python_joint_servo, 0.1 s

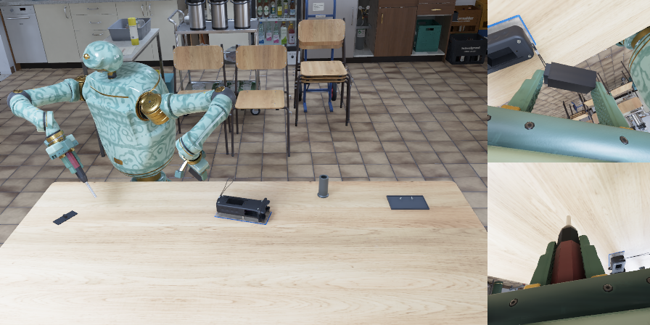R joints 109 7 -92 91 -93 74 -43, 439 129 217, -12 46 -88, -97 -24 0, 30. L joints 66 116 -67 106 -115 139 -69, 187 532 209, -47 -34 -81, -4 -91 41, 66. Torso joints 247. Base. Camera 1272 1614 1078, -69 -54 -48, -60 80 -4
right.servo_j([1.900, 0.119, -1.605, 1.592, -1.623, 1.287, -0.754])
right.gripper.move(0.030)
left.servo_j([1.149, 2.021, -1.165, 1.849, -1.999, 2.418, -1.200])
left.gripper.move(0.066)
torso.move(0.247)
base.move(0.000, 0.000, 0.000)

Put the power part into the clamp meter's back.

right.servo_j([1.904, 0.121, -1.602, 1.596, -1.622, 1.289, -0.752])
right.gripper.move(0.000)
left.servo_j([1.139, 2.022, -1.281, 1.767, -2.075, 2.366, -1.133])
left.gripper.move(0.055)
torso.move(0.246)
